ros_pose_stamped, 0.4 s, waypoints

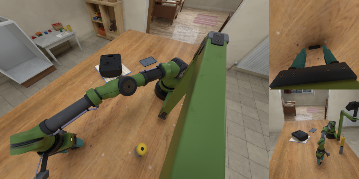R 281 550 41, 0 0 -100, 65 76 0, 57. Camera 16 436 537, 29 -51 -81, -87 -49 0
pose: {position: {x: 0.2809, y: 0.5501, z: 0.0410}, orientation: {x: -0.348, y: -0.937, z: -0.001, w: 0.000}}
gripper: {position: 0.0565}

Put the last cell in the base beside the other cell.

pose: {position: {x: 0.2807, y: 0.5516, z: 0.0153}, orientation: {x: -0.348, y: -0.937, z: -0.002, w: 0.000}}
